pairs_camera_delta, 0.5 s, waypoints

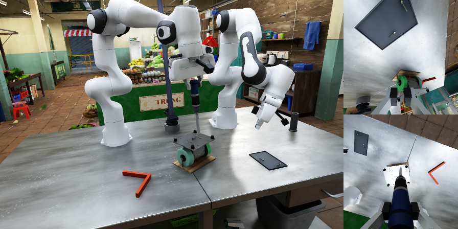R 88 -115 847, 13 94 31, -83 28 -48, 31. L 392 54 987, -38 91 19, -29 7 -95, 11. Camera 541, -5 -95 -31

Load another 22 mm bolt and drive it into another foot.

R: position x=-11 y=+22 z=+1 rotation rx=-0.8 ry=-1.2 rz=+4.0 grip=-31 | L: position x=+9 y=+32 z=+6 rotation rx=-3.3 ry=+19.9 rz=-5.6
